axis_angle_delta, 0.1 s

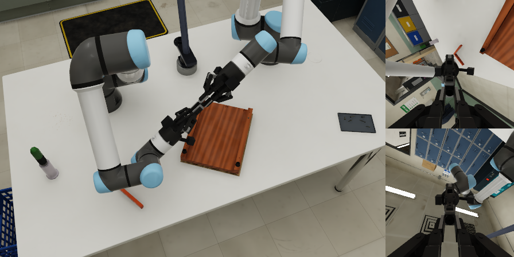R 447 -127 281, -20 84 50, -90 4 -43, 18. L 436 -83 307, 21 -84 -50, 38 54 -75, 16. Camera 1102 -385 1228, -52 19 -83, 35 94 0

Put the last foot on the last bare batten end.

right position: 0.0 0.0 0.0; rotation: 0.95 -0.27 0.12 0.1; gripper: 3.2
left position: 0.0 0.0 0.0; gripper: 0.0
